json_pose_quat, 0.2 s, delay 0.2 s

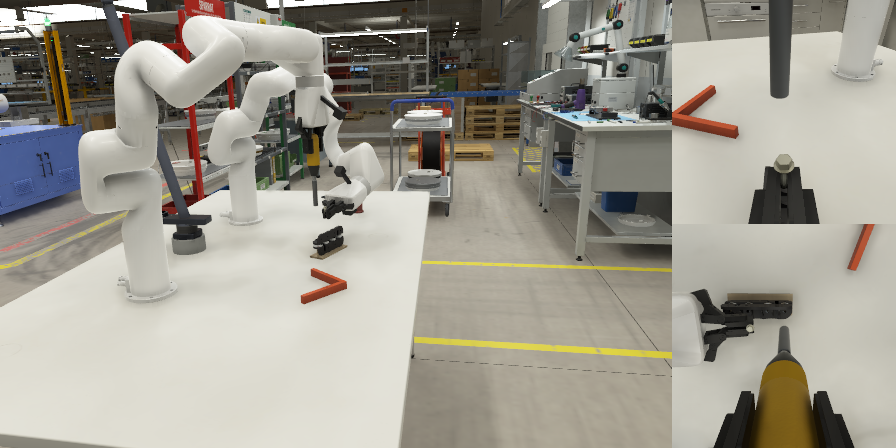R 414 -25 327, 0 0 -100, -38 -92 0, 35. L 438 43 120, -38 -90 -22, -92 39 2, 4. Camera 764 -1432 507, -20 94 -27, 98 19 -4
{"right": {"position": [0.414, -0.025, 0.327], "rotation": [0.002, -0.981, 0.195, 0.001], "gripper": 0.035}, "left": {"position": [0.438, 0.043, 0.120], "rotation": [0.522, 0.438, -0.649, 0.338], "gripper": 0.004}}

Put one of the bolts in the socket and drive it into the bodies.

{"right": {"position": [0.414, -0.025, 0.328], "gripper": 0.000}, "left": {"position": [0.425, 0.000, 0.115], "rotation": [0.526, 0.431, -0.646, 0.347], "gripper": 0.000}}
